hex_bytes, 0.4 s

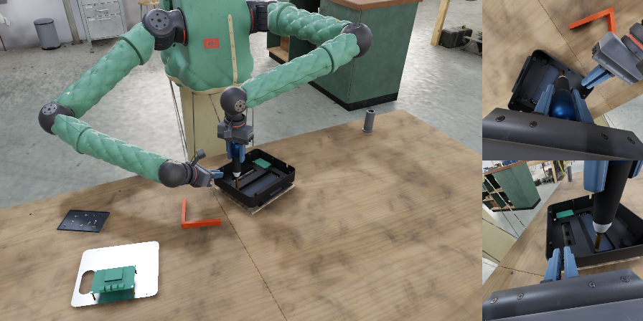R -102 824 1110, 65 47 60, 68 0 -73, 7. L -34 727 1073, 0 100 0, -89 0 46, 34. Camera 913, -1 57 82, 100 2 0

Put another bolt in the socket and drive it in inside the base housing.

8007FF7FF800800800EBE7FF7FC7D4800800800FFB
